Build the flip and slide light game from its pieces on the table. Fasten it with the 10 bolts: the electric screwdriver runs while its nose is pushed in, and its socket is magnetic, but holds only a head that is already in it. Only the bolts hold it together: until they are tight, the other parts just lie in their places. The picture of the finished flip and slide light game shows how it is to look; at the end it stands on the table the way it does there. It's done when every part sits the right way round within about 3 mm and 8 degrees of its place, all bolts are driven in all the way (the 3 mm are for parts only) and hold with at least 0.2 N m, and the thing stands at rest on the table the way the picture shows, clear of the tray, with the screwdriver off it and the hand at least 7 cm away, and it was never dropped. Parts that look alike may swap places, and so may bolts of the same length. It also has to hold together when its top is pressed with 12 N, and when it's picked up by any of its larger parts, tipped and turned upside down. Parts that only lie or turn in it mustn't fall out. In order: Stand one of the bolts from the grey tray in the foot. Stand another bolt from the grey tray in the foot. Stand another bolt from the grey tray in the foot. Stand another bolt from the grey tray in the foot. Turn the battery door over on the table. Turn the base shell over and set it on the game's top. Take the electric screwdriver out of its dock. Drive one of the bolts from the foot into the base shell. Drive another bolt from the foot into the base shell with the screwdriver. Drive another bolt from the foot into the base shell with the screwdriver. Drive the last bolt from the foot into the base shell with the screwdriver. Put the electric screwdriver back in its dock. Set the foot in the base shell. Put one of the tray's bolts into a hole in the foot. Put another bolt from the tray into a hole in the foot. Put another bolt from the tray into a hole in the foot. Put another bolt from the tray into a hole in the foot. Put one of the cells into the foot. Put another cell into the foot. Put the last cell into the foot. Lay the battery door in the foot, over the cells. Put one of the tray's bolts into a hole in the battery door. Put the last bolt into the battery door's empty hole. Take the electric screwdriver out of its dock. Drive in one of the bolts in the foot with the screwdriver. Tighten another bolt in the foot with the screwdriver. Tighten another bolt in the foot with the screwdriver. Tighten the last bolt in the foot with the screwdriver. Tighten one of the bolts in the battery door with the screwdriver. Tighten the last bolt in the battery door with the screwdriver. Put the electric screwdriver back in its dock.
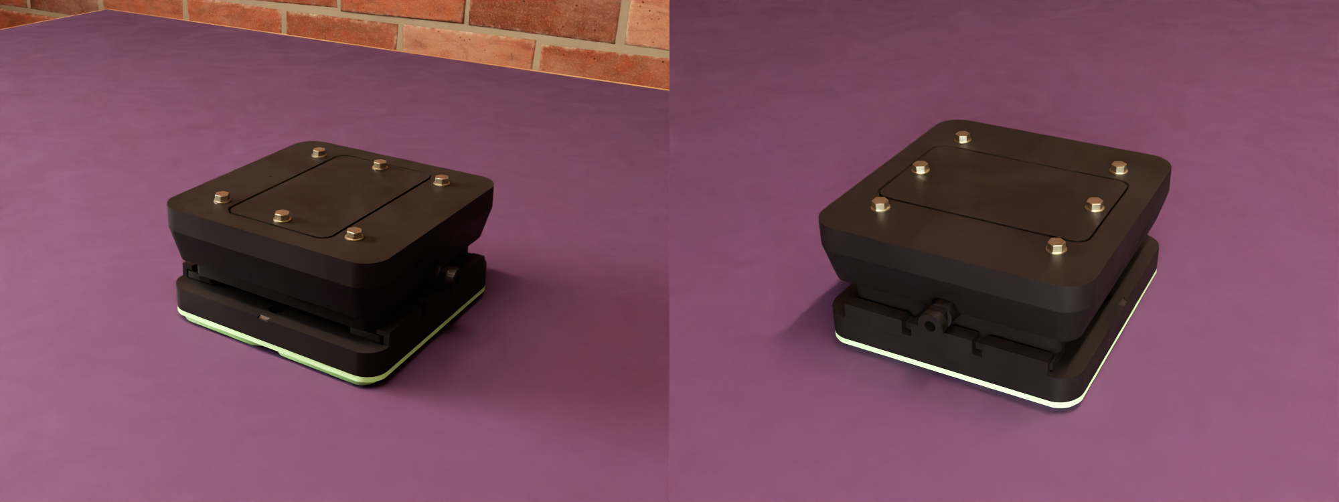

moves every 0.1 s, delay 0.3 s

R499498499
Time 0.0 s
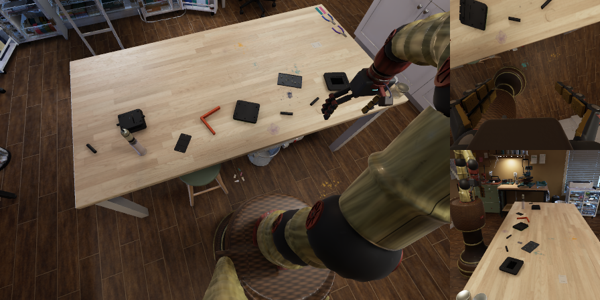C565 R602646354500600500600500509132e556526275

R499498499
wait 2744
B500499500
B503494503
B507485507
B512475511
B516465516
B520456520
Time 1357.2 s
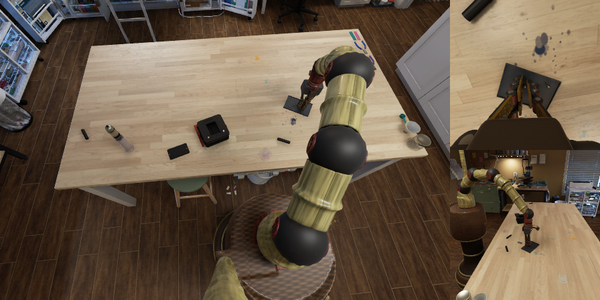C565 R604727425499600500400499505008e576592345

R469473491499463500500
R468480492499461500500
R469487492499461500500
R469490493500462500500
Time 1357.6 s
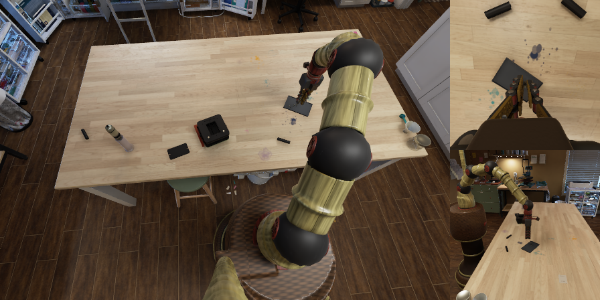C565 R596714423500600500404500472008e572582342

R469493493500462500500
R468495493500462500500
R468496493499462500500
R468497494499462501500
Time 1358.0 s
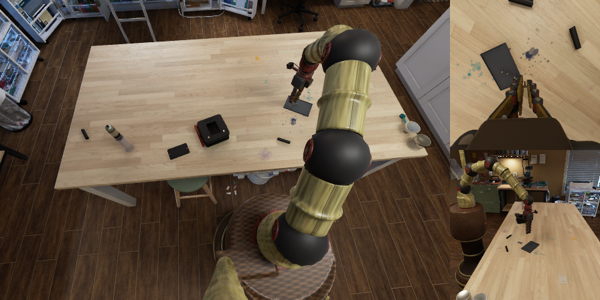C565 R582709420501600499438500421008e563574339

R467498494500462501500
R466499493500462500500
R465499493500462500500
R465499494500462500500
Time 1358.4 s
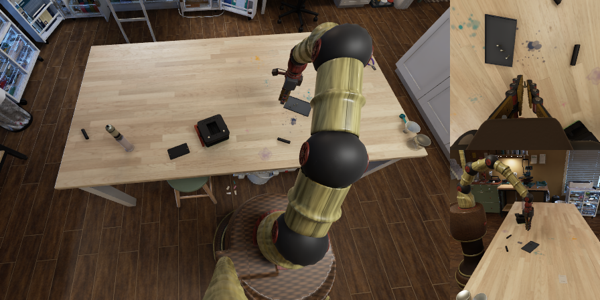C565 R569709418501600499488499401008e557571338

R465499494500462501500
R465499494500462501500
R466498494500462500500
R466498494500462500500
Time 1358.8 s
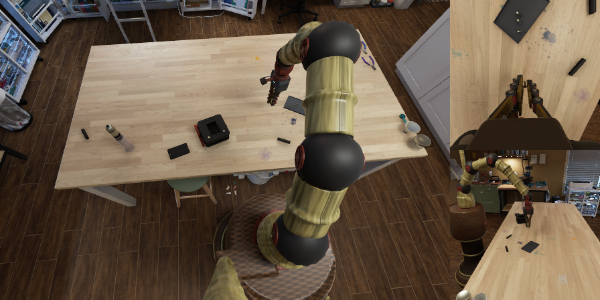C565 R555709416501600499541499409008e549569337

R465498493499462500500
R465498493499462501500
R465497493500462501500
R466497492500462501500
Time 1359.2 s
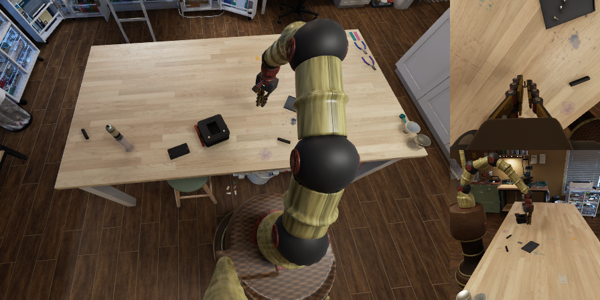C565 R543709414502600500578499438008e544568336

R466497492500462500500
R467497493500462500500
R467498492500462501500
R466499491500462501500
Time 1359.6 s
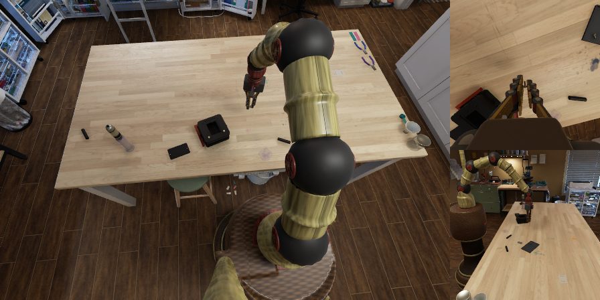C565 R528708411501600500599499488008e536567335

R466499491500461501500
R466499491500461500500
R466499491500462500500
R466499490500462501500
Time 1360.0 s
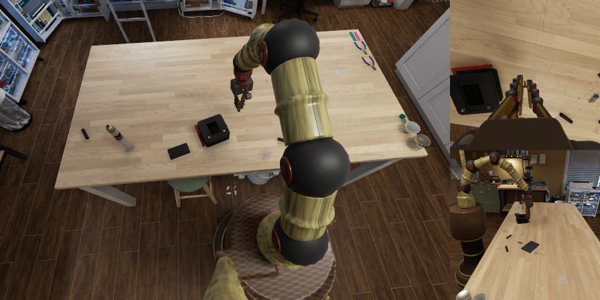C565 R512708407501600500588499547008e527566333

R467498490500462501500
R468498490500462501500
R468498490500462501500
R468499490500462500500
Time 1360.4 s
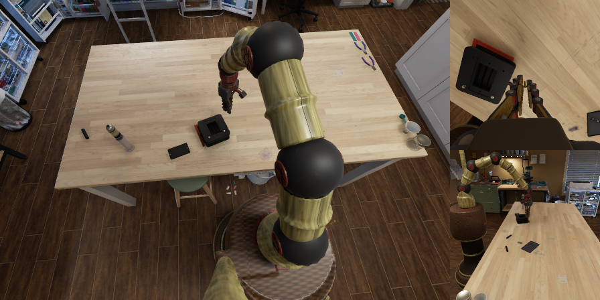C565 R499709404501600501550499586008e520566331

R468500490500462500500
R468502490500464501500
R472503491500467501500
R479504493500473501500
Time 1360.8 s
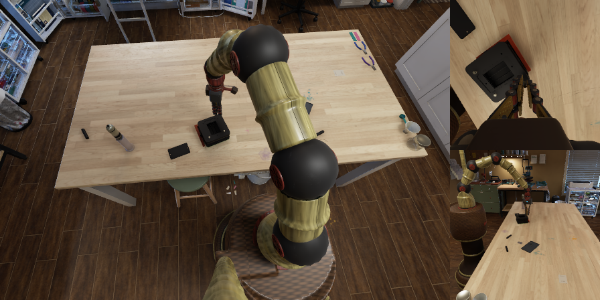C565 R485709400501600500498500600008e513566329

R488503496500484501500
R496503498
R500502499
R501502498500500500500
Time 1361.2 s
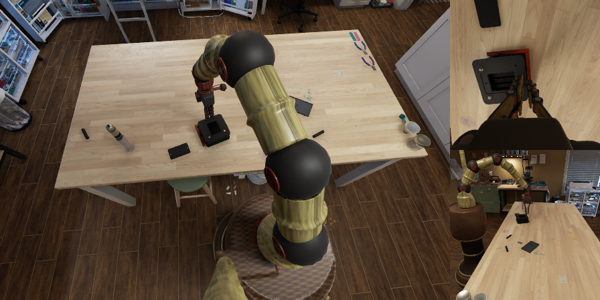C565 R477711398500600500463500593008e509568329

R501501499
R501501499
hold
R501498499
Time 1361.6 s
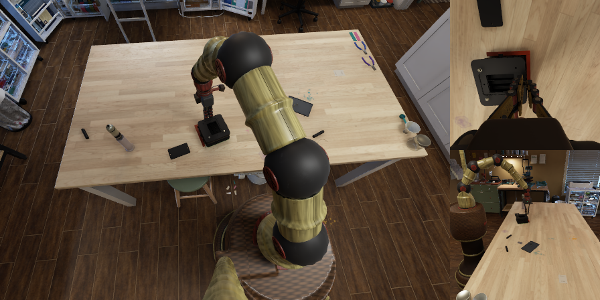C565 R476712398500600500461500592008e508569329

hold
hold
hold
hold
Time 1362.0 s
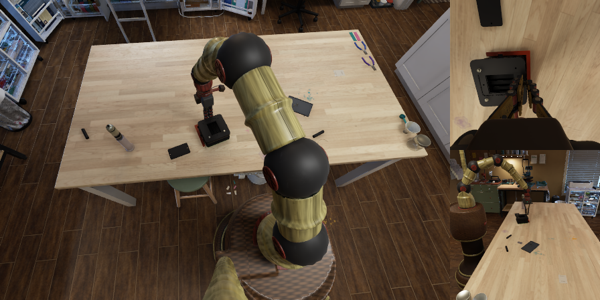C565 R476713398500600500461500592008e508569329

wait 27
R501498499500499500500
R501500499500498500500
R502502499500496500500
R502503499500495500500
R502502499500495500500
R502502498501496500500
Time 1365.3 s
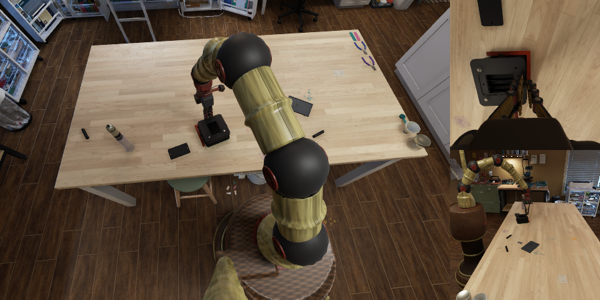C565 R476714398500600500458500591008e508570330

R501502498
R501502498
R501501499
hold
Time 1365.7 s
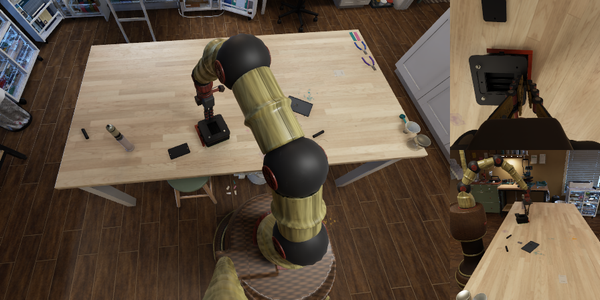C565 R476715398500600500453500588008e507571330

R501498499
hold
hold
hold
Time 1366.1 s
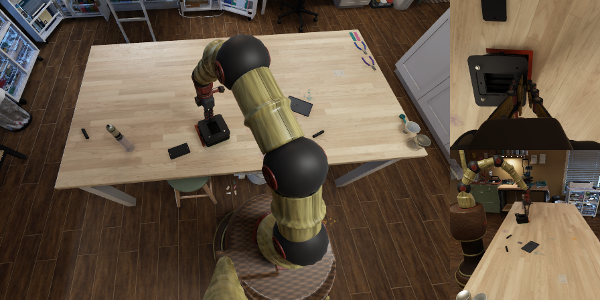C565 R476716398500600501453500588008e507571330

hold
hold
hold
hold
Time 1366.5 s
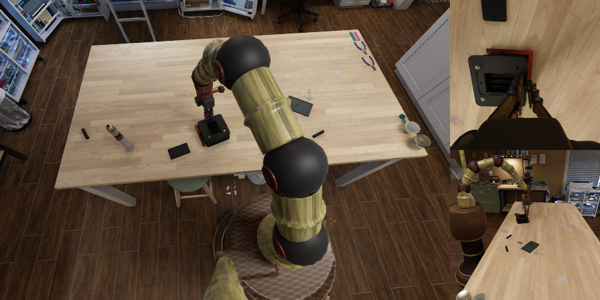C565 R476716398500600501453500588008e507571330

R501498499500500500505
hold
hold
hold
hold
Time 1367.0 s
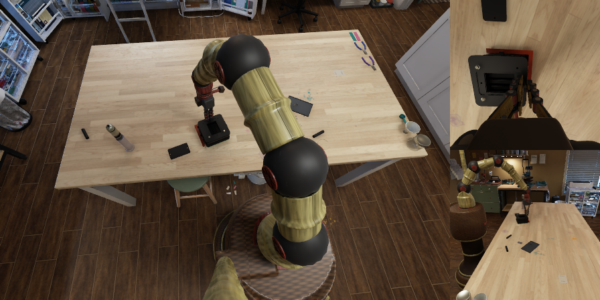C565 R476716398500600500453500588008e507571330

hold
hold
hold
hold
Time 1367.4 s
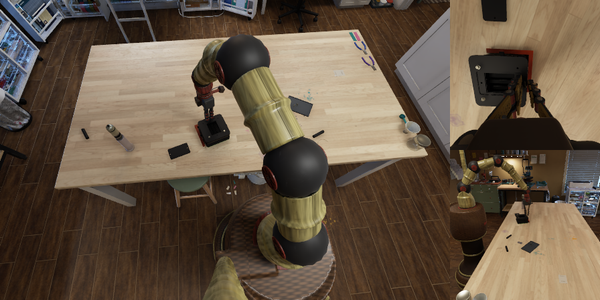C565 R476716398500600500453500588013e507571330

hold
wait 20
R501494499
R501489499
R502485500500509500500
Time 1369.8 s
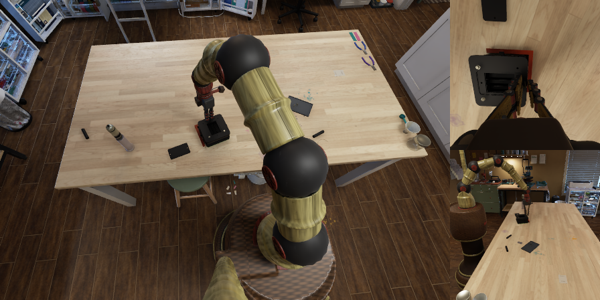C565 R476716398500600500453500588013e507571330

R502486499500521499500
R502490498500533499500
R502494498500540498500
R502497498500544498500
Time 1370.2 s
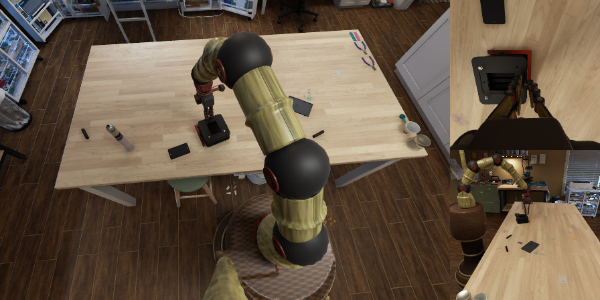C565 R476711398501600501465500594013e508568328

R502497498500545497500
R502498497499545497500
R501498498499544498500
R501498498499544498500
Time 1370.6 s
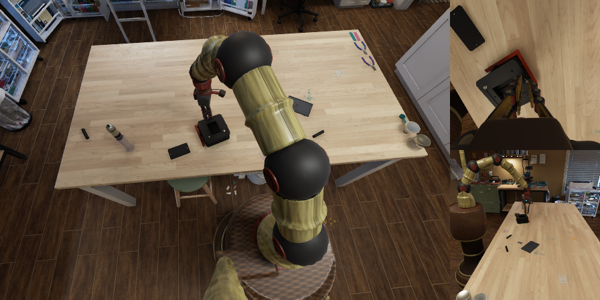C565 R477710397503600500517500599013e508568328

R501497499499545498500
R501497499498545499500
R501498499498545499500
R501498499498544499500
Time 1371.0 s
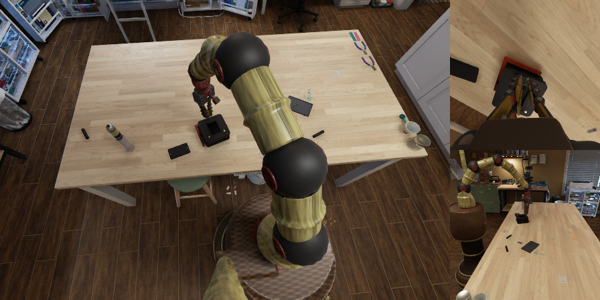C565 R476710396506600495577499564013e507570329

R501498499498544500500
R501498500497545501500
R501497500497545501500
R501498501496545501500
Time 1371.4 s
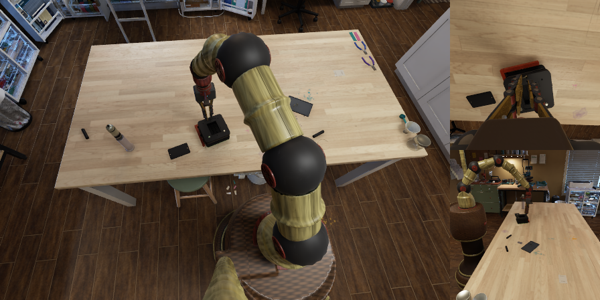C565 R476710396502599490600498506013e508571331

R501498501495544503500
R503499501492543507500
R505499502489541512500
R506500502487534516500
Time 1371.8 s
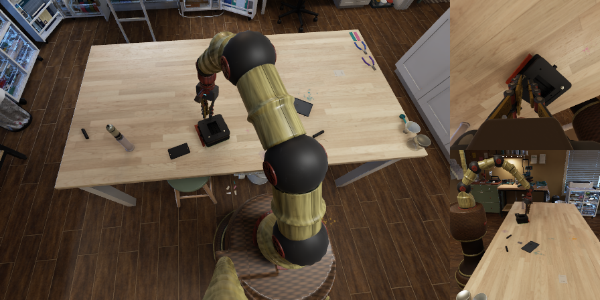C565 R476710397494599486587498452013e510571333

R506501503487524519500
R505502503488515521500
R506502502490509522500
R506503501491504523500
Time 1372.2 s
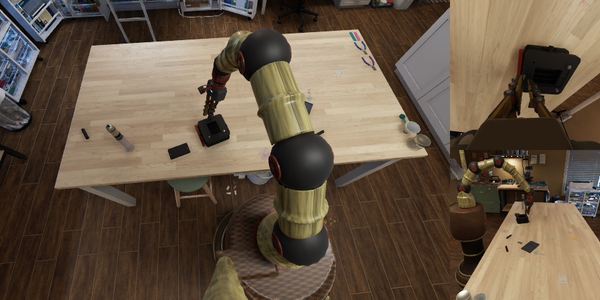C565 R477710398465591479548498412013e522574338

R506502501491501523500
R506503502491500523500
R506502502491500523500
R505503500491500522500
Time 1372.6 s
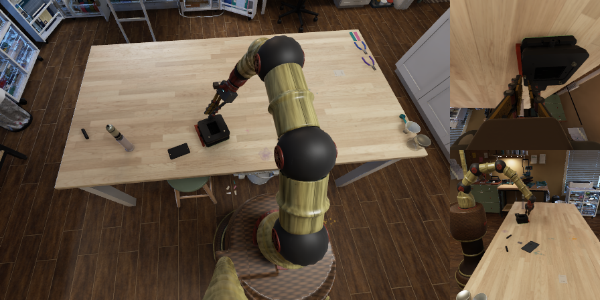C565 R479712399438573471541498409013e532585346

R504502499493500519500
R502502499495500514500
R501501499497500508500
R501500498499499505500
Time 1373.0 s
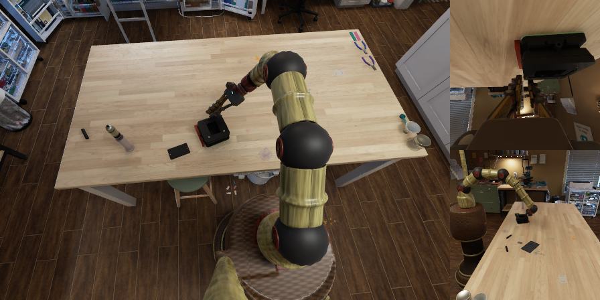C565 R480713400420548463541499409013e539602353

R501499499499500503500
R502499499499500503500
hold
R501499499500500502500
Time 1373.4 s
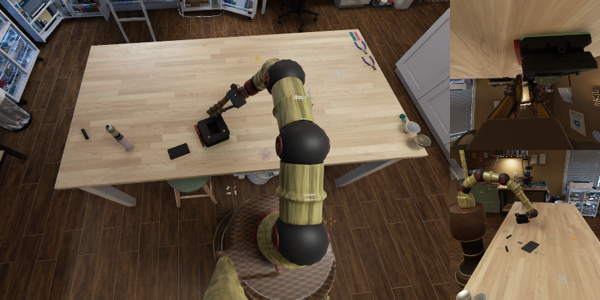C565 R481714400417540462541499409013e541608355

R500498499500500501500
hold
R501498499
hold
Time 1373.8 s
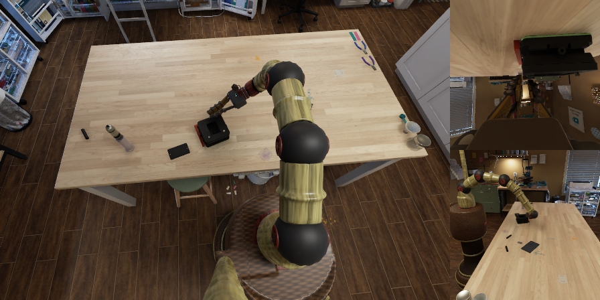C565 R481714400416538461541499409013e541610355

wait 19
R500499499
R498499498
R497500498
R498500497
R499501497
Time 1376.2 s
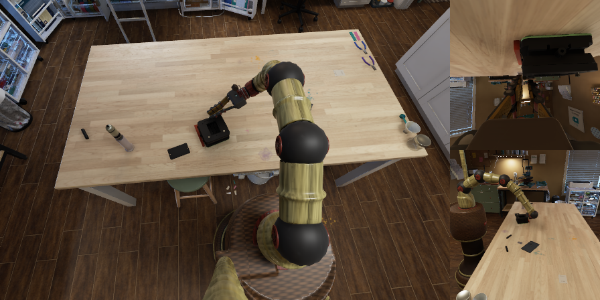C565 R480714400416538461541499409013e541610355

R499501498
R498501498
R498500498
R499500498
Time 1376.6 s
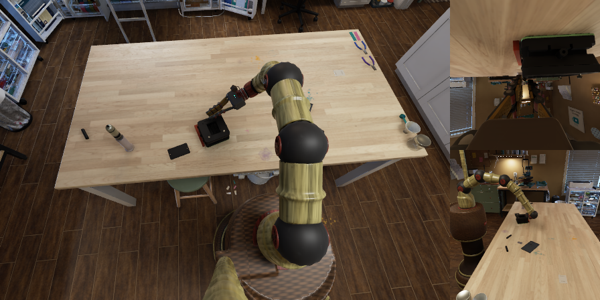C565 R480715400416538461541499409013e541611355

R500499498
R500499498
hold
R500499499
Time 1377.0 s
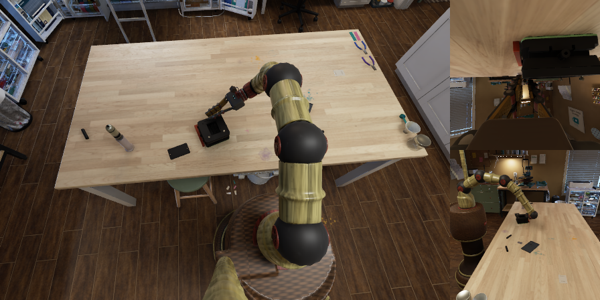C565 R479716399416538461541499409013e540611355

R500500499
hold
hold
R501498499
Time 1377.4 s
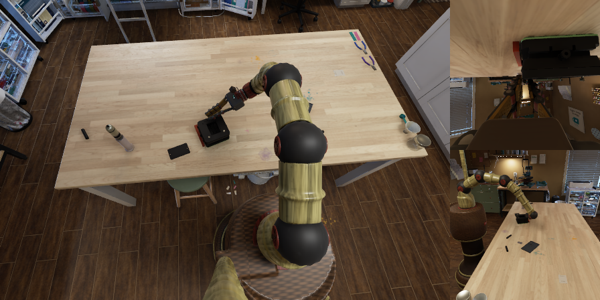C565 R478716399416538461541499409013e540611355

hold
hold
hold
hold
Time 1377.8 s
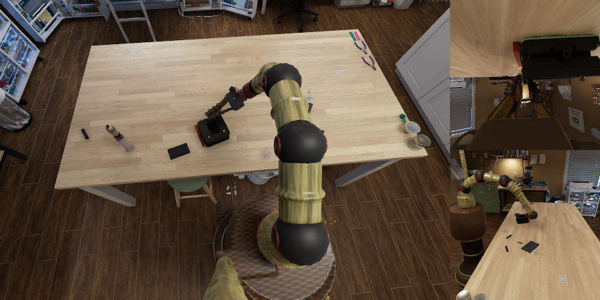C565 R478716399416538461541499409013e540611356

hold
hold
R502498499
R502498499500500500493
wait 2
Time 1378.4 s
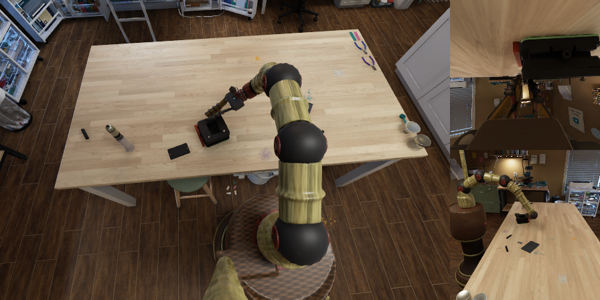C565 R478716399416538461541499409013e540611356

hold
hold
hold
hold
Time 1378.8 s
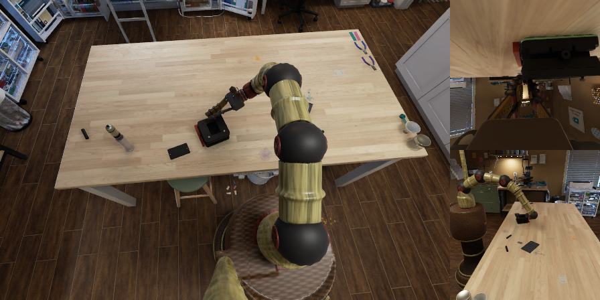C565 R479716399416538461541499409009e540611356

R501498499500500500497
hold
hold
hold
